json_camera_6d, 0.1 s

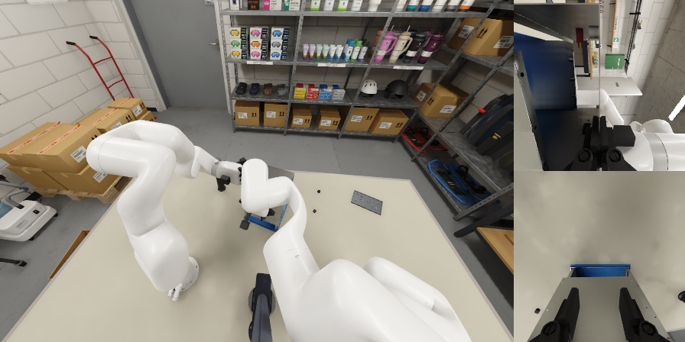R -1 169 685, 2 65 76, -91 -30 28, 48. L -27 36 740, 92 27 -29, -2 -70 -71, 0. Camera 1568, 0 -68 -73
{"right": {"position": [-0.001, 0.169, 0.685], "rotation": [-0.409, 0.697, -0.589, -0.912, -0.299, 0.280], "gripper": 0.048}, "left": {"position": [-0.027, 0.036, 0.740], "rotation": [0.397, -0.661, 0.636, -0.018, -0.699, -0.715], "gripper": 0.000}}

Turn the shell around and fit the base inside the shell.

{"right": {"position": [-0.001, 0.169, 0.685], "rotation": [-0.409, 0.697, -0.589, -0.912, -0.299, 0.280], "gripper": 0.048}, "left": {"position": [-0.027, 0.032, 0.739], "rotation": [0.395, -0.659, 0.640, -0.017, -0.702, -0.712], "gripper": 0.000}}
